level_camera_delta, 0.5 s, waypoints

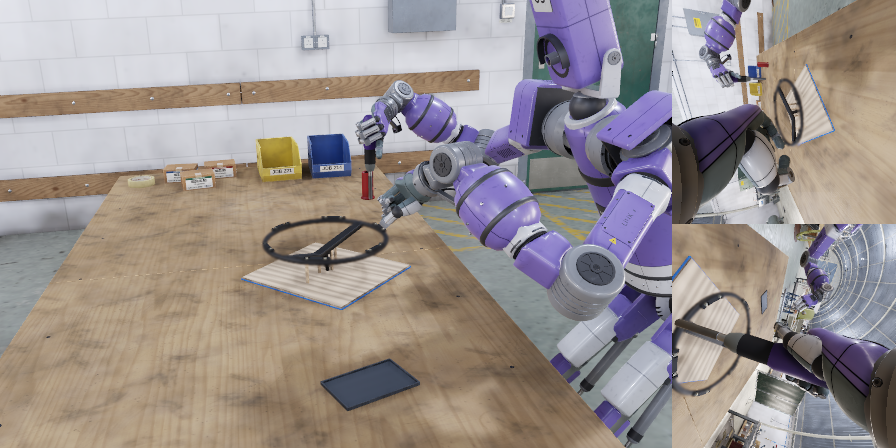R 26 346 1666, -88 38 -29, 31 0 -95, 0, tips 65 96 78, 21 39 87, 5 33 76, -11 27 63. L 68 417 1212, -77 64 3, -12 -9 -99, 4, tips 17 -33 106, 18 -61 108, 6 -44 74, -10 -40 66. Base. Camera 646, -1 32 95, 100 4 0

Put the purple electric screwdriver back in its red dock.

R500500501500500499500t499500502i501500491m501503491r500503493 L500500501500500500501t500500501i500500500m500500500r500500500 B491452498
